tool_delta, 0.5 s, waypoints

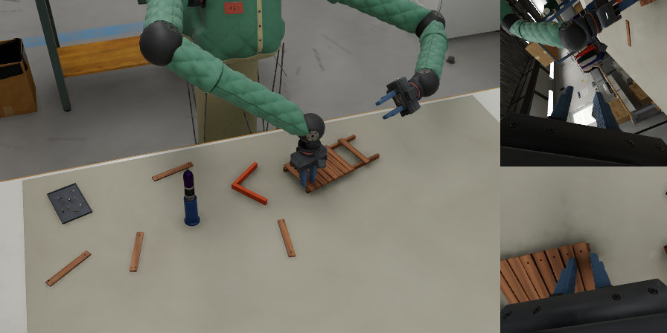R 192 1321 1370, 3 100 -4, -83 0 -56, 25. L 410 1088 1440, -75 0 -67, 47 71 -53, 36. Base. Camera 1357, 0 68 74, 100 -1 0

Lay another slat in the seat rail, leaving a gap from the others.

R523525431500498510511 L500500500500500500500 B500499500
